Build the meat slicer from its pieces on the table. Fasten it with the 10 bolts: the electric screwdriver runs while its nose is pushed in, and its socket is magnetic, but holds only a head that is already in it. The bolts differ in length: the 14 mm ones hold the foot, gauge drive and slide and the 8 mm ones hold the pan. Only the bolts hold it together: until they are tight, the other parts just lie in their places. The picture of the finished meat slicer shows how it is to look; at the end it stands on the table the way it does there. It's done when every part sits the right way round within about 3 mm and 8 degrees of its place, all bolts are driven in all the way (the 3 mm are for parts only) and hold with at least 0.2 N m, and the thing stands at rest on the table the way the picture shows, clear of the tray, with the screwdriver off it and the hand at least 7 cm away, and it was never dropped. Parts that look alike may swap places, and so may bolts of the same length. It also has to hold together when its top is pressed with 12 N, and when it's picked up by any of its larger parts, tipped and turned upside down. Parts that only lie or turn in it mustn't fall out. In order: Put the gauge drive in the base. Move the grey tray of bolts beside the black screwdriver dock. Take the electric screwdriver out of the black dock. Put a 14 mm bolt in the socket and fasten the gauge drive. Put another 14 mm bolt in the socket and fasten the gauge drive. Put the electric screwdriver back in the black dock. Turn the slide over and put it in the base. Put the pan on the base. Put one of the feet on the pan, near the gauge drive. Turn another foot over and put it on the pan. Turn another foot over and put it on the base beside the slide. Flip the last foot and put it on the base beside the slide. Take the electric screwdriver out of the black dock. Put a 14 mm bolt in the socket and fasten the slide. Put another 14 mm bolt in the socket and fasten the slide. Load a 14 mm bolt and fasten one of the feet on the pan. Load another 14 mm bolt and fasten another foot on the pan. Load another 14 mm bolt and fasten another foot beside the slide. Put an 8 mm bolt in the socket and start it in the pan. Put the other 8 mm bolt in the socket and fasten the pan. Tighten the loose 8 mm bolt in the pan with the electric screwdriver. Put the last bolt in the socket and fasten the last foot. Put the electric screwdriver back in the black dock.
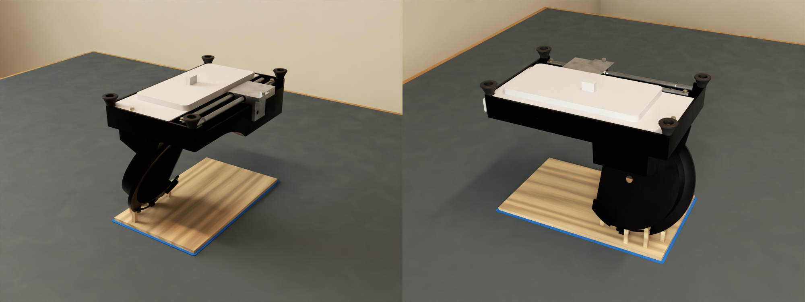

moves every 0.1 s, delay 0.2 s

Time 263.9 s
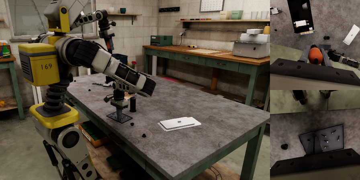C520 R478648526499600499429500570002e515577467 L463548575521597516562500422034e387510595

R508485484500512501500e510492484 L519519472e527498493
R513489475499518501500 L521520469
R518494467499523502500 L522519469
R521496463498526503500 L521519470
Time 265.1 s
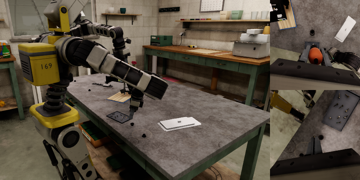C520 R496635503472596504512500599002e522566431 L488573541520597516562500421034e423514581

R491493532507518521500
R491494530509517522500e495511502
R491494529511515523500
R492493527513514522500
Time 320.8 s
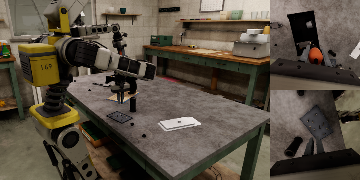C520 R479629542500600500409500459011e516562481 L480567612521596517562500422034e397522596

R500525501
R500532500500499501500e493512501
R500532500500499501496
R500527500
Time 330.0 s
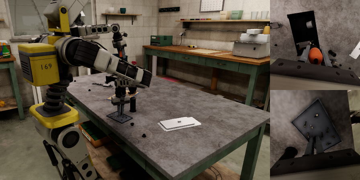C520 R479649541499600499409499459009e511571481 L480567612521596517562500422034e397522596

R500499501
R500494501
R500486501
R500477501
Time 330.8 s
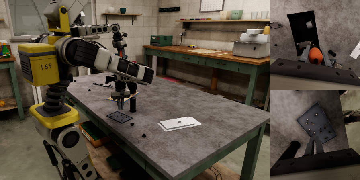C520 R479638541499600500409499459009e514567480 L480567612521596517562500422034e397522596

R500487501
R500494501
hold
hold
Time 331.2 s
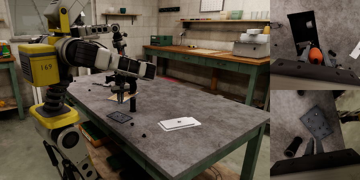C520 R479629542499600500409499458009e516562481 L480567612521596517562500422034e397522596

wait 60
R501502500
R501507500
R501515500
R500525500500501499500
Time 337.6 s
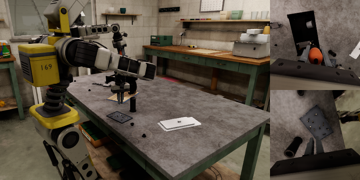C520 R479630542499600500409499458009e516562481 L480567612521596517562500422034e397522596

R500531499
R500531499
R500526500
R500519501
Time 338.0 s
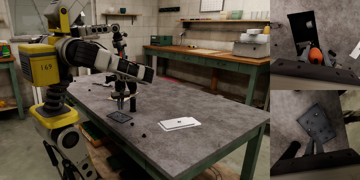C520 R479641541500600499409500460009e514567481 L480567612521596517562500422034e397522596

R500512501
R500508501
R500505500
R500502500
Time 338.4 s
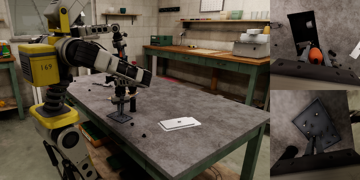C520 R479649541500600500409500459009e512571481 L480567612521596517562500422034e397522596

hold
hold
R500501501500500500503
R500501501500500500503
R500501500500500500496
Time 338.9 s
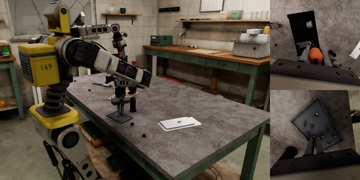C520 R479649541500600500409500459010e511571481 L480567612521596517562500422034e397522596

hold
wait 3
R501501499
R501501498499500501505
R501501498499500500505
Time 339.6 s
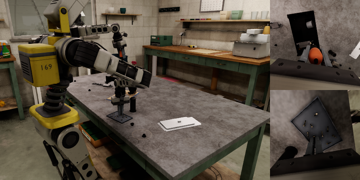C520 R479649541500600500409500459005e511571481 L480567612521596517562500422034e397522596

R502501499500501500497
hold
R501501500500500500500
R500501500500500500495
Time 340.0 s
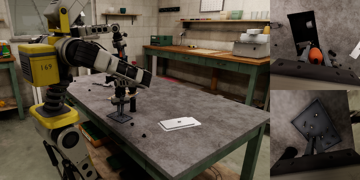C520 R479649541500600500408500460004e512571480 L480567612521596517562500422034e397522596

hold
hold
hold
hold
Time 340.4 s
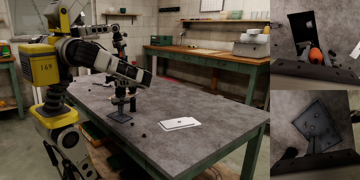C520 R480649541500600500408500460002e512571480 L480567612521596517562500422034e397522596

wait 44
R500499500
R501496500
R501490501499500500500
R501484501499502500500e503489503
R500483500497506499500
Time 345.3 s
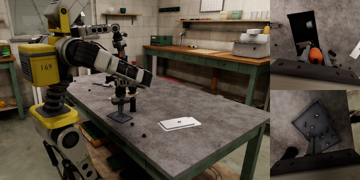C520 R480648540499600500408499460002e512571480 L480567612521596517562500422034e397522596

R501485498494511498500
R502489498491517498500
R502492497488522498500 L501503501
R501493496487525498500 L501499501
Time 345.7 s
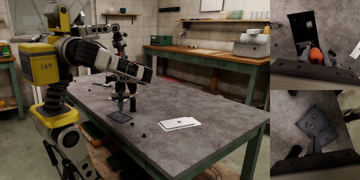C520 R480641540501600493404499472002e513567482 L480567612521596517562500422034e397521596

R501493495486526499500 L501495501
R501494494486526501500 L500490500
R500494495487527502500 L500481500
R499493495487526504500 L501473499
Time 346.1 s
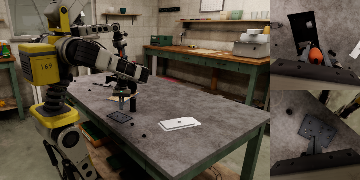C520 R481638538496596473401499510002e509568487 L480566612520597516562500422034e398521596

R500493495487526505500 L501475497
R500494496488526506500e499502501 L502479491
R499495497489526507500 L502483482e502488495
R499494497490526509500 L503489471
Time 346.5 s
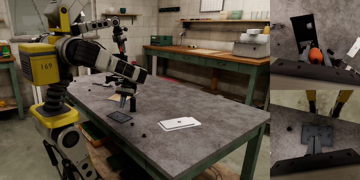C520 R481635536476588460413499549002e506569489 L480556611520597516562500422034e399518595

R499494497491526510500 L504496462
R501495498491526510500 L506504457
R501497499492527511500 L508509456
R501497499494527512500 L507513455e512498496
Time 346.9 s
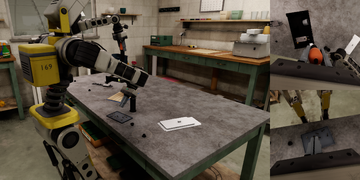C520 R480632535449577462439499580002e507572487 L482553597521596517562500422034e400514593

R502497500496526513500 L506514455
R503497501497526513500 L505515456
R503497501497526514500 L504516456
R504496502499526514500e507512466 L505516456
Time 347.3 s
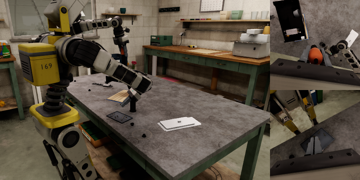C520 R481630535423562482476499597002e509576479 L485559578521596517562500422034e405513591

R504496503501527513500 L506517456e522499488
R505496503502527513500 L506517457
R505496502504526514500 L505516458
R506496502505526513500 L505515461
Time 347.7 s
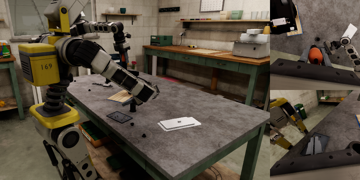C520 R483629536412544516517499599002e512581464 L488567558520596517562500422034e413514587

R507495503506526512500 L505513465
R507495503506525511500 L504510473
R507496502506522510500 L502506482
R506496501505516507500 L501502491
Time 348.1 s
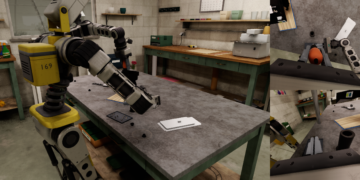C520 R486627538419525553554499584002e509588446 L490574542520596517562500422034e423515581

R504497501504510504500
R501499501502505502500
R500500501501502501500
hold
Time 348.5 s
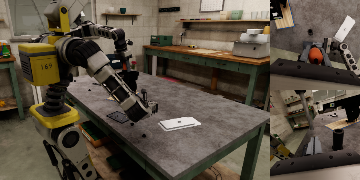C520 R488625538430514570571500570002e504592436 L490575538520597516562500422034e426516578

hold
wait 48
L500502500
L500507500
L500510501e501502500
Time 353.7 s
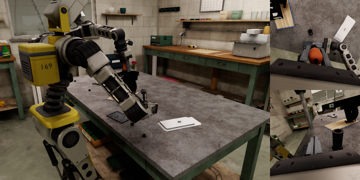C520 R488625538431513571572500570002e503593436 L490575539520597516562500422034e426516578

L500512501
L500509500
L499505500
L499502500
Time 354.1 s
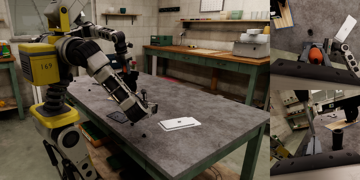C520 R488625538431513571572500570002e503592436 L491579539521596516562500422034e427517579

L499502500
L500502500
L500502501
R500498500 L500502501
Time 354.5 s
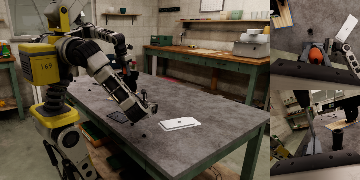C520 R488625538431513571572500570002e503593436 L490581539520597516562500422034e427519579

hold
hold
hold
hold
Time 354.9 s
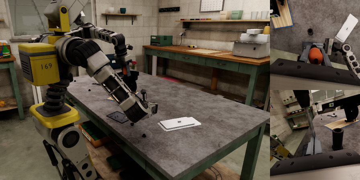C520 R488626538431514571572500570002e503592436 L490582539520597516562500422034e427519579

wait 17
L499501500
hold
L498501500
L498502501
hold
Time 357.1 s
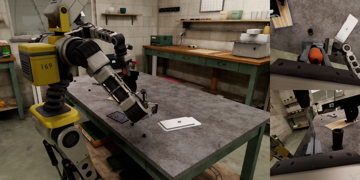C520 R488625538431514571572500570002e503592436 L490581539521597516562500422034e427519579

L499502500
L500502499501505501500
L501501498500513501500
L500501499500521501500
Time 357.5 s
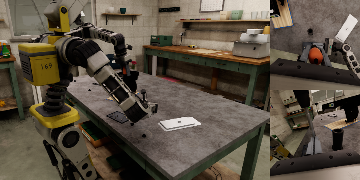C520 R488626538431514571572500570002e503592436 L490581539521596516562499422034e426519579

L500502499500526500500
L499502498500529500500e491505508
L499502498500530500500
L500502498500530500500
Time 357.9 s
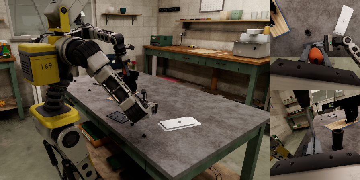C520 R488625538431514571572500570002e503592436 L490581539524596510538500407034e424521582

L500501499500530501500
L499501498501530500500e495506505
L499502498501530500500
L499502499500522500500
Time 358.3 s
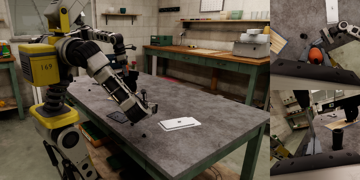C520 R488625538431514571572500570002e504593435 L491581538526597498493500400034e421523585

L500502500500508500500
L500501500500492500500
L500501501500479500500
L499502502500472500500e504490495
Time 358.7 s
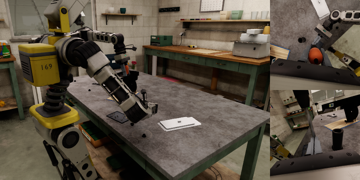C520 R488625538431514571572500570002e503593435 L490582537524596490464500407034e420526586

L499502502500471500500
L500501501501471500500
L500501501500470501500
L500501502500470500500
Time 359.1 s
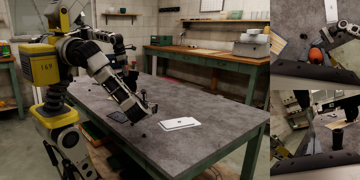C520 R488625538431514571572500570002e503593435 L490582538526596500501500400034e421522585

L499501502500471500500
L499501501500474500500
L499501501500480500500e506495493
L500500500500488500500
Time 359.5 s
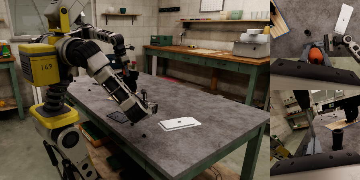C520 R488625538431513571572500570002e503593435 L490582539523597512545500411034e425520581

L500500500
hold
hold
hold
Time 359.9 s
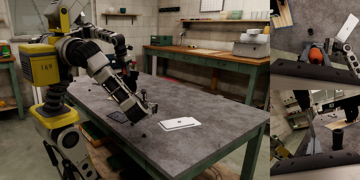C520 R488625538431513571572500570002e503593435 L490582539520597516562500422034e427519579

hold
hold
hold
hold
hold
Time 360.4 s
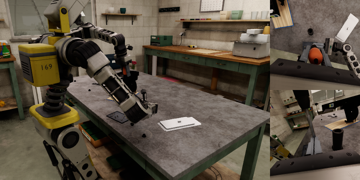C520 R488625538431513571572500570002e503593435 L490582539520597516562500421034e427519579

hold
hold
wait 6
R500499500500500500514
R500499500500500500513
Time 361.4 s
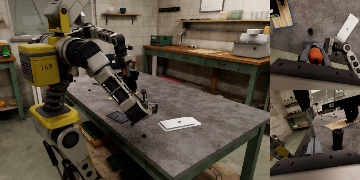C520 R488625538431513571572500570002e503593435 L490582539520597516562500421034e427519579

hold
hold
hold
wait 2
L500498500
